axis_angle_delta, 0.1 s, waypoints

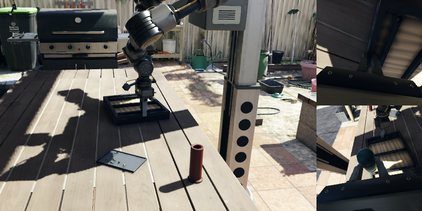R 350 -105 198, -20 76 -62, 97 26 0, 36. L 384 166 46, 0 0 -100, 25 -97 0, 13. Base. Camera 453 1439 543, -10 -93 -34, -99 10 2

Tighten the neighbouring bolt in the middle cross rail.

right position: 0.0 -0.1 0.5; rotation: -0.81 0.59 0.05 0.4; gripper: 0.0
left position: 0.0 0.0 0.2; rotation: 0.20 -0.87 -0.46 0.9; gripper: 0.0
base: 0.0 0.0 0.0
